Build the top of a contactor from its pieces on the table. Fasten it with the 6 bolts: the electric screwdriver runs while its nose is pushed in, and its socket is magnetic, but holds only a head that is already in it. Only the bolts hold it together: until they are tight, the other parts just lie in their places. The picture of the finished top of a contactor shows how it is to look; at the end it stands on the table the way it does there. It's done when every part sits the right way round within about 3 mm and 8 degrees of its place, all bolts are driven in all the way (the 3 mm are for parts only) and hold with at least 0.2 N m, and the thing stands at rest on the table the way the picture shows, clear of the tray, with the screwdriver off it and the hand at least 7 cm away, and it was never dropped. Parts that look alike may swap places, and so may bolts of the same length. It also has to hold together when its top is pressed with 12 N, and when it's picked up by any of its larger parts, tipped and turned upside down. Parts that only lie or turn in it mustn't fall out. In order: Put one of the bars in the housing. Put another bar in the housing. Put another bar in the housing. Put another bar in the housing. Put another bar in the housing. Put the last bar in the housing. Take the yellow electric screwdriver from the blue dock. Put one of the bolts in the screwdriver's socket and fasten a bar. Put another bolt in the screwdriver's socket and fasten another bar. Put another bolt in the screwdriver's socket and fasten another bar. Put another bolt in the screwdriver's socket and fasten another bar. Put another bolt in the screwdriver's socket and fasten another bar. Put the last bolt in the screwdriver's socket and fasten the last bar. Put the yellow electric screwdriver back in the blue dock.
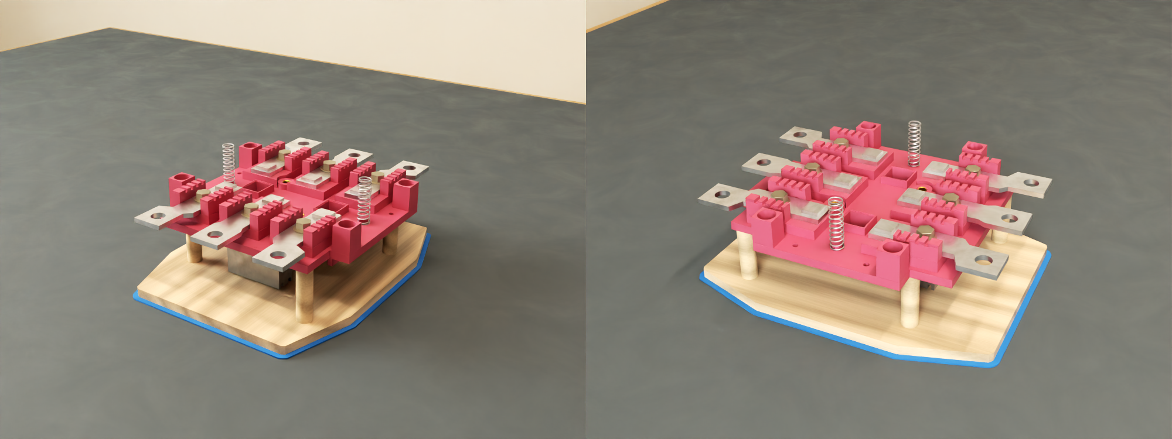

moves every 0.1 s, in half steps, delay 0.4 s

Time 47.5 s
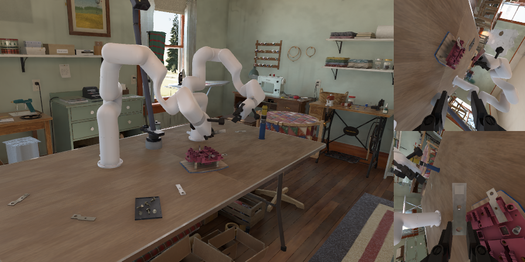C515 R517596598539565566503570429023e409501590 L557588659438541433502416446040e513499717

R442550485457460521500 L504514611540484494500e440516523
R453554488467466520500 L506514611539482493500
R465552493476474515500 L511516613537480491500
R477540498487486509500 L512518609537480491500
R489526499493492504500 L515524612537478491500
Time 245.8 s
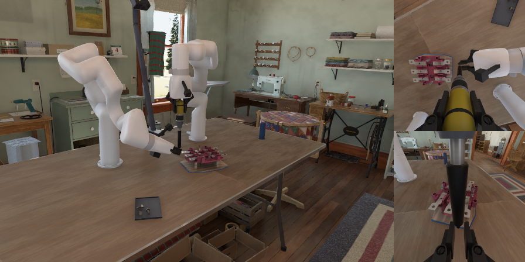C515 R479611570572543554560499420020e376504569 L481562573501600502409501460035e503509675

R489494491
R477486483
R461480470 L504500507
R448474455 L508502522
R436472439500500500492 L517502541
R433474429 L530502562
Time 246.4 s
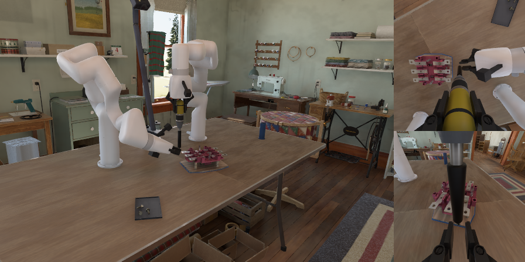C515 R477610569572543554560499420020e375504570 L481562573501600501409501460035e503509675

R432480419497498500500 L540506579501500502500
R440486412493496501500 L546508587
R444492403484492503500 L545514588
R452498396468486506500 L537520576
R462502392454480508500 L526528560
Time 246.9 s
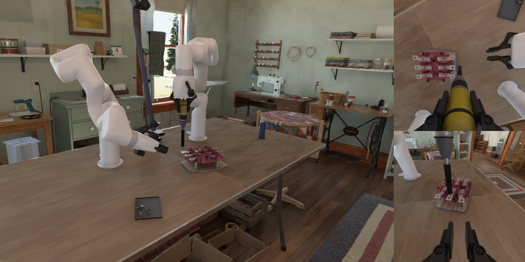C515 R462604554573543553560498420018e364506578 L485563583501600501409501460035e504504685

R474502388441472511500 L519526540
R486500390437466515500 L511516519
R498496388436462518500
R509490389436460521500 L501500502
R520482389439456524500
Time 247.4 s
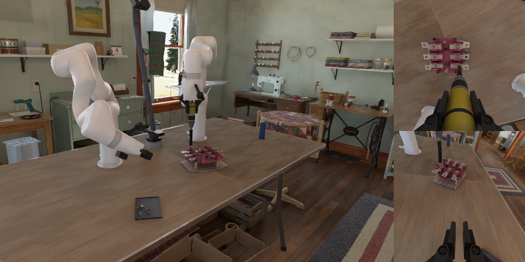C515 R449603528565560547568481430012e369504576 L495569602500600502409501460035e503499706

R529478393441452527500
R537482399446450529500
R542496411450450531500
R542524424455450534500
R532554443464458531500
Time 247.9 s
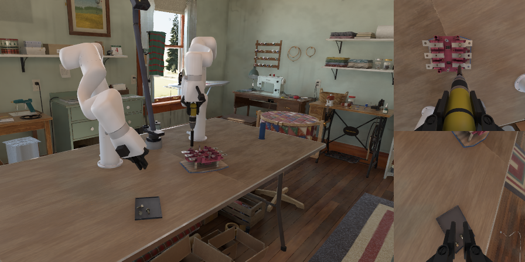C515 R450601500539589525591467475012e379503571 L496571604500600502409501460035e503499709

R523584462473468524500e532528446
R513596478480478517500
R506602492488486510500
R503584497
R500558500e510518478
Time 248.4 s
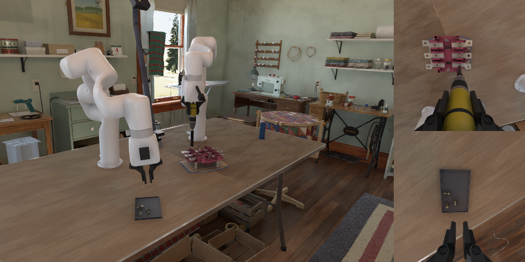C515 R459607480509600499597492524012e385509555 L496571604500600502409501460035e503499709

R501534502
hold
R498506501
R503500500
hold
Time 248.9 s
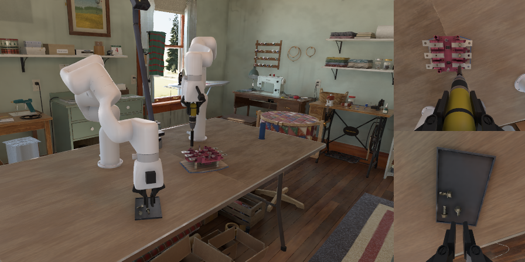C515 R460628477503600492595500532012e389517544 L496571604500600502409501460035e503499709

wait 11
L500500500
L502504499
L502510499
L502512499
L500512500
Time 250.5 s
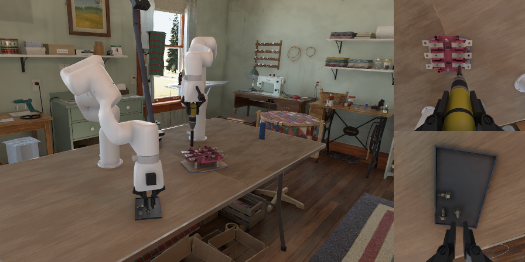C515 R460629477503600492595500532012e389517544 L496571604500600502409501460035e503499709

L500510500
L498508501
hold
hold
L498504504
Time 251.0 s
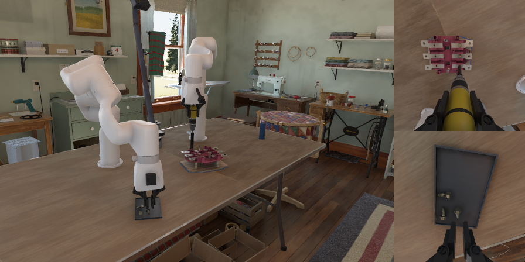C515 R460629477503600492595500532012e389517544 L496574603500600502409501460035e503499708

L498502507
L497502508
hold
L498496504
L500498500
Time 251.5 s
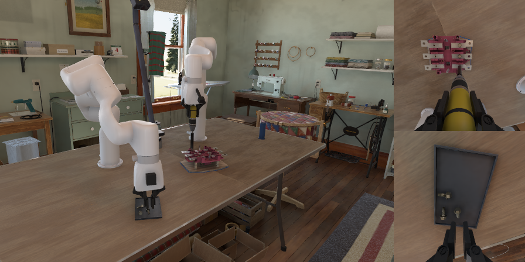C515 R460629477503600492595500532012e389517544 L496574604500600502409501459035e503499708

L502500496
L503500492
L503500492
L503500495
L502500499
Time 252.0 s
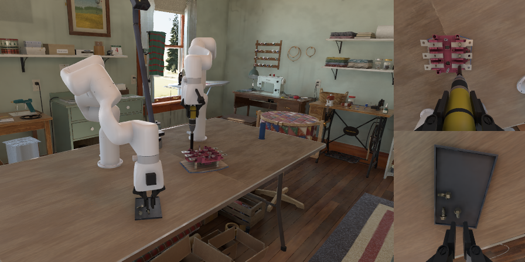C515 R460629477503600492595500532012e389517544 L495575604500600501409501460035e502499710

L498500501
L498500504
L498500504
L498500501
hold
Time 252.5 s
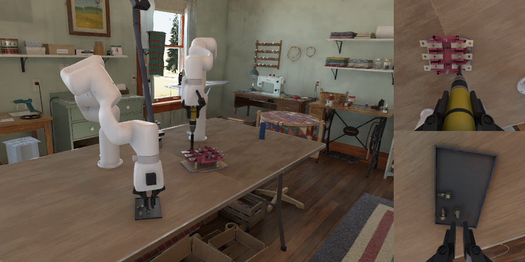C515 R460629477503600492595500532012e389517544 L496575603500600502409501460035e503499708

L500500500
hold
hold
hold
hold
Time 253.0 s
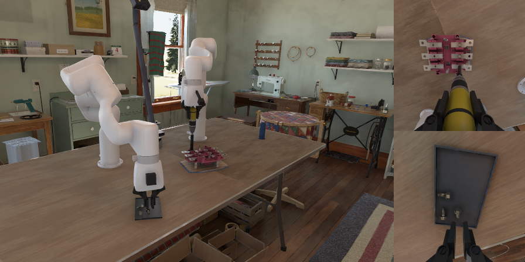C515 R460629477503600492595500532012e389517544 L496576604500600502409501460035e503499708

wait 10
L500500500
L500502500
hold
L498502501
L496502501
L497504503
L500504503501500502500
L503502503
L505502503
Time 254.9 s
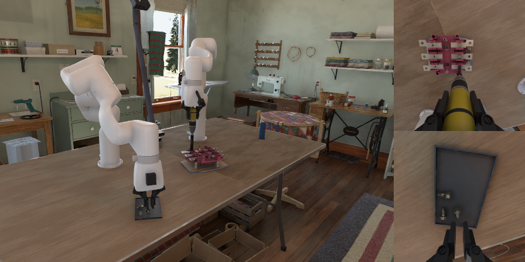C515 R460629477503600492595500532012e389517544 L496576604500600502409501459035e503499708

hold
L503502500
L502500499
L499500498
L496500498
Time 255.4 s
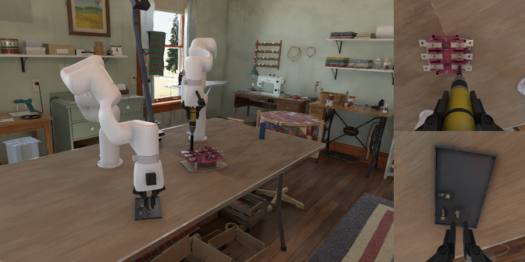C515 R460629477503600492595500532012e389517544 L496576604500600501409500460035e503499709

hold
hold
L500500503
hold
hold
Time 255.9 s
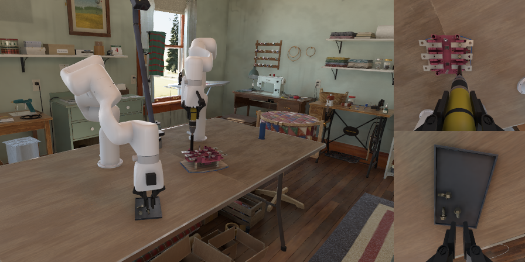C515 R460629477503600492595500532012e389517544 L496576604500600502409500459035e503499708

hold
L500500500
hold
hold
L500504500
L500510500
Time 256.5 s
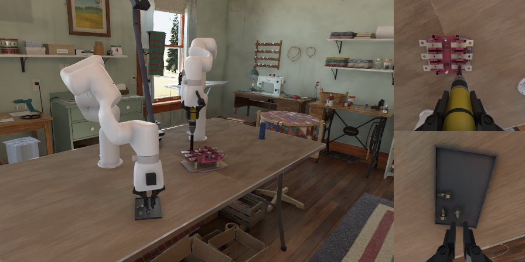C515 R460629477503600492595500532012e389517544 L496576604500600502409501459035e503499709

L501512502
L500512503
L500512503
L500514503
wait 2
L500512503
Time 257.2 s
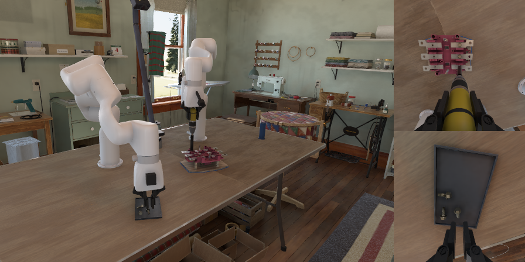C515 R460629477503600492595500532012e389517544 L496577604500600502409501459035e503499708

hold
L500512503
hold
L500512503
hold
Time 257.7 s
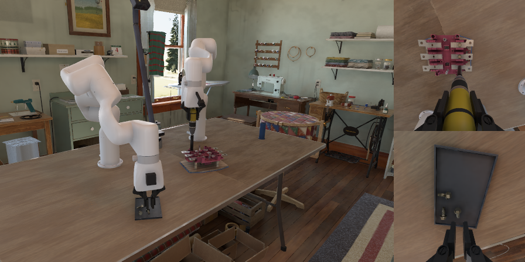C515 R460629477503600492595500532012e389517544 L496578604500600502409501459035e503499708

L500512503
L500512503
L500514503
hold
hold
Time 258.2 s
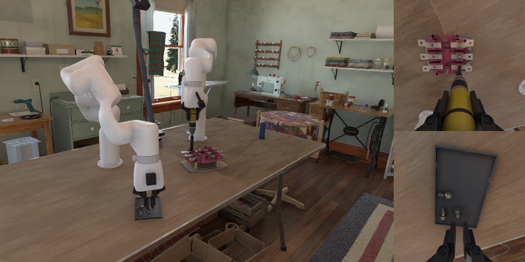C515 R460629477503600492595500532012e389517544 L496578604500600502409501459035e503499708

hold
L500512503
hold
L500512503
L500512503
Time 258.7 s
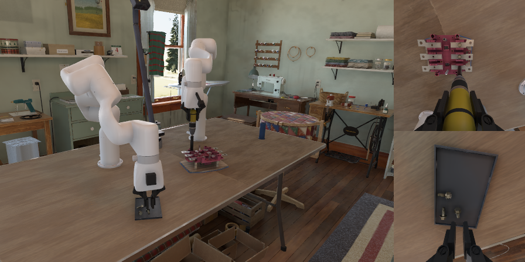C515 R460629477503600492595500532012e389517544 L496579604500600502409501459035e503499708

hold
hold
hold
hold
hold
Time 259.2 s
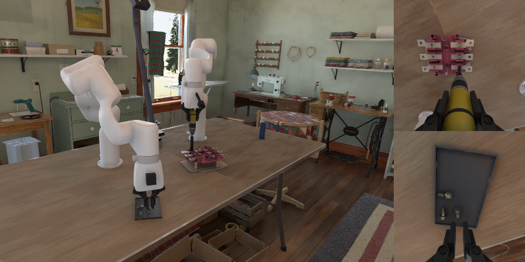C515 R460629477503600492595500532012e389517544 L496579604500600502409501459035e503499708

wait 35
R500502500501498502500 L500508503
R497506500 L500504503
R497510500500496500500 L501496502
R497514500500494500500 L500490503
R498516501 L492482507
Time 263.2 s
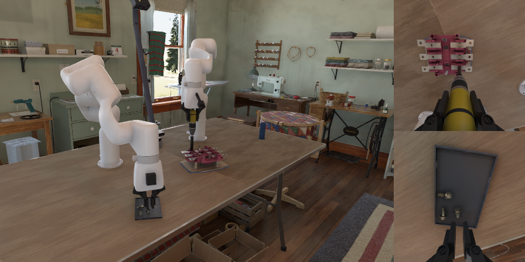C515 R460629477503600492595500532012e389517544 L496579604500600502409500459036e503499708

R500516500500496500500 L479470510
R499514498 L455458512
R499516498 L432454514
R500514500 L417452508
R501510502 L414450498
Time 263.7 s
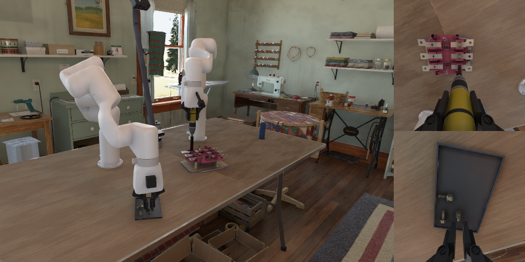C515 R460632477503600493593500536012e389519542 L495578604500600502409500459036e502499709

R500506500 L423454479
L435456456
R500502500 L461464433
R501500502500500500488 L483472419
L515482413
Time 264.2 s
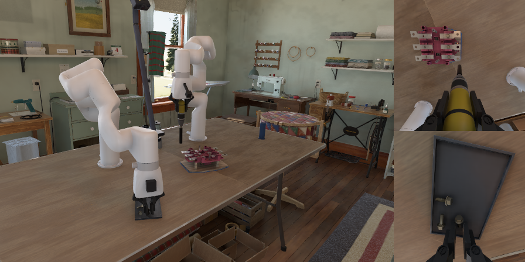C515 R460635477503600493593500537012e389520540 L479567607500600502409501459036e501499710

R500500500 L535488409
L547494417
L549496425
L542498445
L529498464
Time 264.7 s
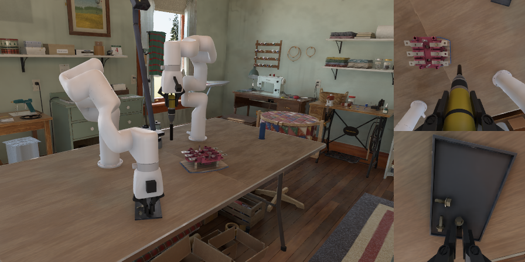C515 R460636478503600493593500537006e389521540 L470559590500600503409501459036e502502690

L511498485
L505496493
hold
L500498500
hold
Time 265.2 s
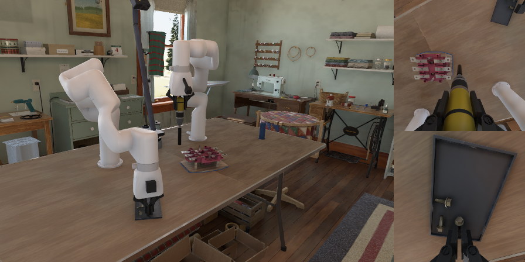C515 R460636477503600493593500537005e389521540 L481559573499600503409501459036e504509674

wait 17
R500496500
R500488500
R501474502502502499500
R501464507505504496500
R500450518513508491500e484480524
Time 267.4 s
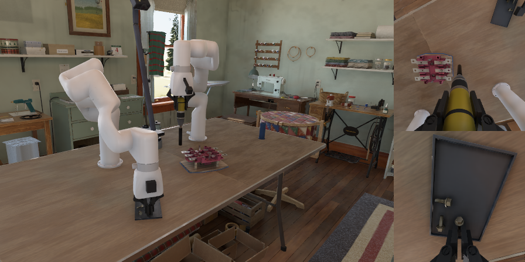C515 R460636477503600493593500537005e389521540 L482559572500600502409501459036e504509674

R503442534522514486500
R508438552530518482500
R509444572535522480500
R512452587540524479500
R514462599543524479500e462486530
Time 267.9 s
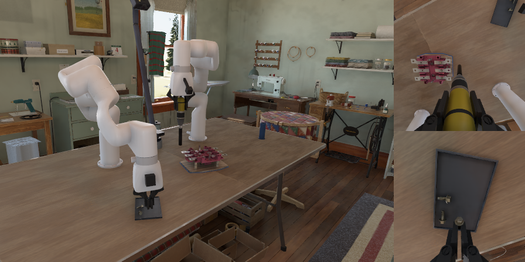C515 R460628480506600497594496534005e387517544 L482559572500600502409501459036e504509674

R513474603544524480500
R514482604544522483500
R512492606547522483500
R517496607547520483500e457514500
R517498607546520486500
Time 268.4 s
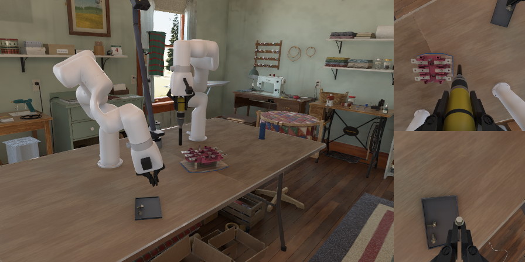C515 R462615498524594523596473510005e378512552 L482559572500600502409501459036e504509674

R524496607548516488500
R521500606549516489500
R521502606549514492500e469532477
R525500602547514493500
R530500601547512493500
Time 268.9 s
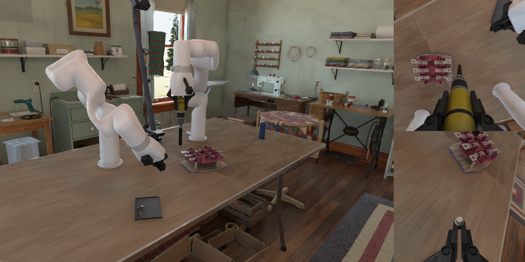C515 R466612526543575550590462478005e368514555 L482559572500600502409501459036e504509674

R530502593542510493500
R533500577531506497500e498538464
R530500562520504499500
R527500546511502498500
R518500527
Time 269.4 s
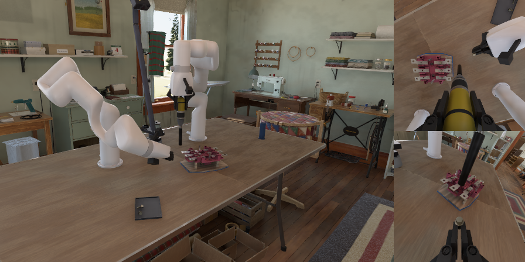C515 R473612553555545570583472452005e360523547 L482559572500600502409501459036e504509674

R512498516
hold
hold
hold
R500500500
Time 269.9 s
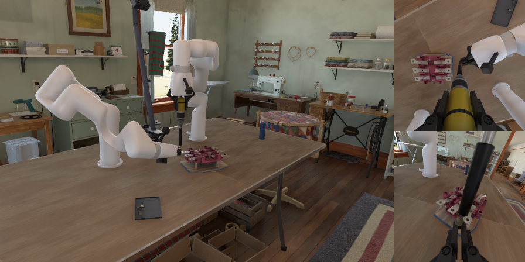C515 R480612568559531575581479445005e360531540 L482559572500600502409501459036e504509674

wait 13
L500500503
L501502504
L500504503
L500506500
L500508500
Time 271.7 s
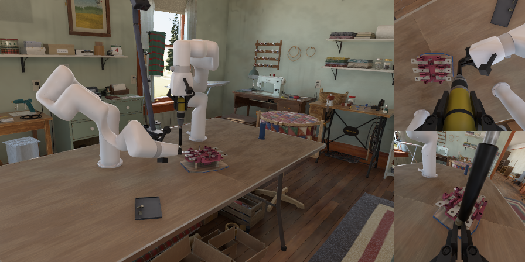C515 R481611569559531575581479445005e361531540 L482559572500600502409501459036e504509674

L501508502
L498504501
L495504504
L491504505
L492502507500502500500
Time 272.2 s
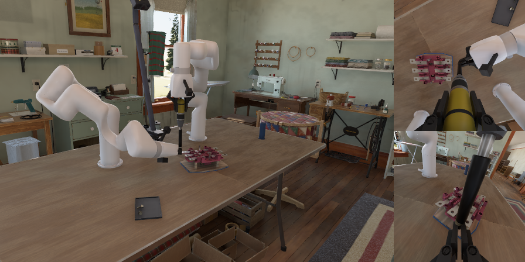C515 R481611569559531575581479445005e361531540 L482561573499600502409500459036e504509675

L493502504502534499500
L494502502503576500500
L496502501504602499500
L498502501503610500500
L498502501503614500500
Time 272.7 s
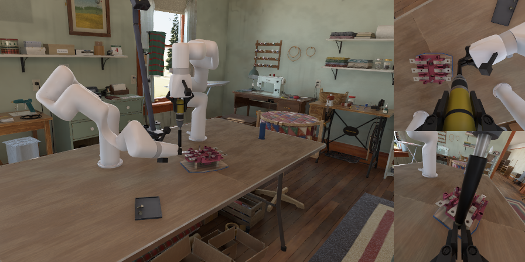C515 R481612569559531575581479445005e361531540 L481561574501600501408501462036e504508676

L498502501504610499500
L498502501504538502500
L498502501501452504500
L500502500500398506500
L498500501501386504500
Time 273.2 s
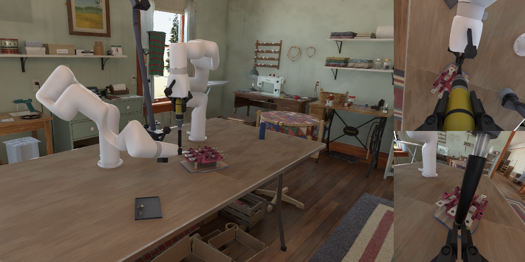C515 R481612569559531575581479445005e361531540 L480561574505600500415504553036e505508675

L498500501501388504500
L498500501500394506500
R499498498504500505500 L498500501500412506500
R499498498508500512500 L500500500501432504500
R498498501510502518500 L502500499503492503500
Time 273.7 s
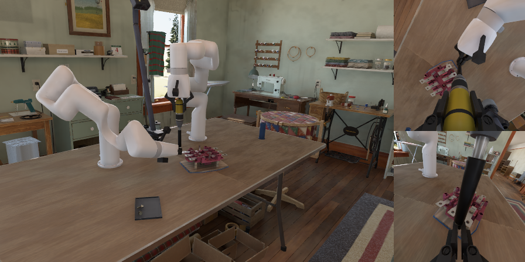C515 R481611570558531575581479446005e361531540 L480561574503600502400503500036e504509675

R497498500510502518500 L502502499503554500500
R497498500509500516500 L503502500501546502500
R498500501508500512500 L504502499501496502500
R498500501505500509500 L504500499503480503500
L502500499501488502500
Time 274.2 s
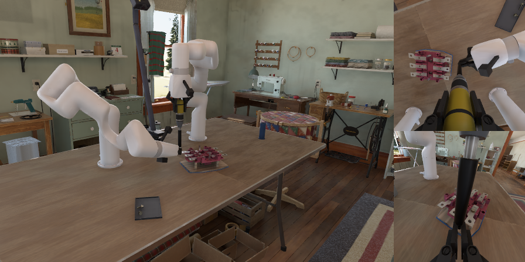C515 R480611570556532576582489444005e362529540 L480561574500600502410501455036e504508676

hold
hold
hold
hold
hold
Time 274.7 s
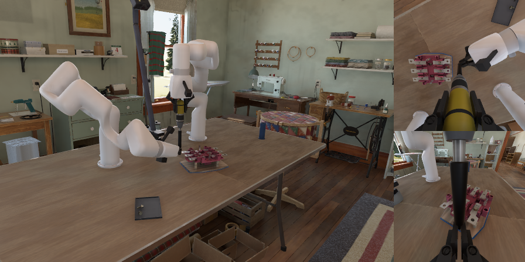C515 R480611570553533578583498444005e365526541 L481562573500600502409500459036e504508676

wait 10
R500500500500500500514
hold
hold
hold
R499500498
R496498495e501494504
R491496489
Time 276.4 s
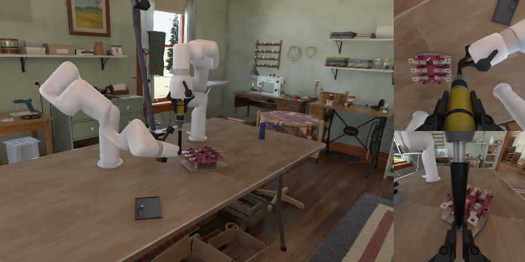C515 R480611570553533578583498444013e365526541 L481562573500600502409501459036e504508675

R479492481500500503500
R465488475495500507500 L504498502
R446480468492502515500 L517498507
R427474465488502523492 L533498514
R414474459484504530500 L554500522
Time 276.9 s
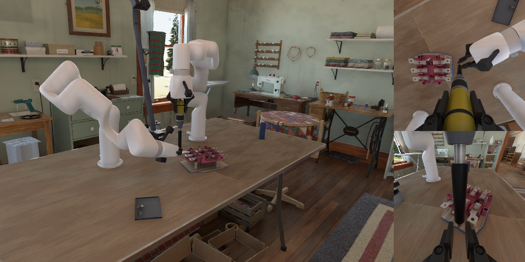C515 R479611569553533578583498444020e365526542 L481562573500600502409500459036e504508675

R407476454481504535500 L573502532
R410480446480504538500 L588498537501500502500
R418482436479506540500 L595496539
R425484422476508539500 L598498542503500500500
R432488416476508537500 L594502541
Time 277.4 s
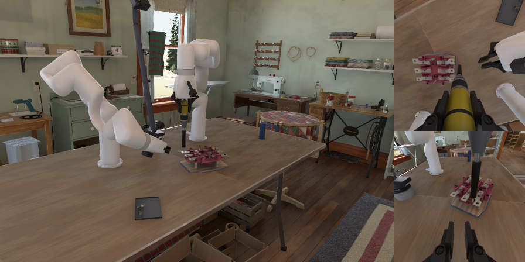C515 R463606560549549572581506441014e360513562 L487562576500600502409501459036e506506680

R438492408476510537500 L591510538
R446500401473512536500 L587518536
R458508396472512535500 L573530532
R471516393472512535500 L552532524
R485524397471514533500 L530526513503500500500
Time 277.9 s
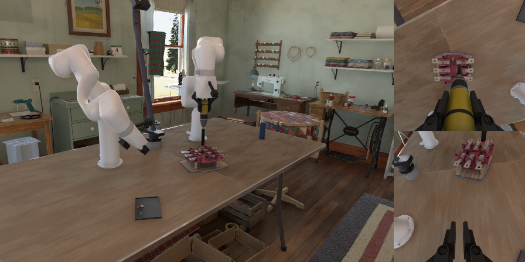C515 R442602542533576556571519433012e361506581 L512563586499600503409500459036e508502691

R497532396468514533500 L517516507
R510544399467514529500 L505508503
R529550406465514527500
R539558413464516529500
R549560425466514525500
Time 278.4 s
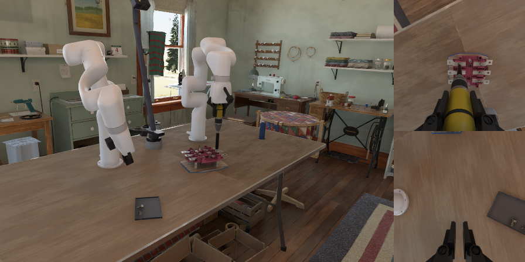C515 R432605516511594533556522420012e381500581 L528570594499600504409500459036e509501696

R549558444470512521500
R547550456473510515500
R537536476481506509500
R522524486488504505500
R513510494
